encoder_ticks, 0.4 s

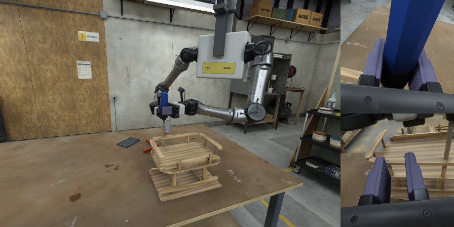R joints -10 44 -23 109 139 -35 72, 375 -182 277, 44 90 0, 90 -44 0, 22. L joints 28 6 -66 93 -52 -39 -104, 519 -132 335, 87 -48 0, -48 -87 0, 32. Torso joints 541. Base. Camera 1157 301 519, -83 -50 -25, -52 85 3
1930,2543,1782,3291,3630,1651,2870,22,2367,2120,1298,3108,1462,1604,870,32,541,0,0,2048

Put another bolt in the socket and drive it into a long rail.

1930,2544,1782,3292,3630,1651,2871,22,2364,2120,1297,3107,1458,1606,873,20,541,0,0,2048
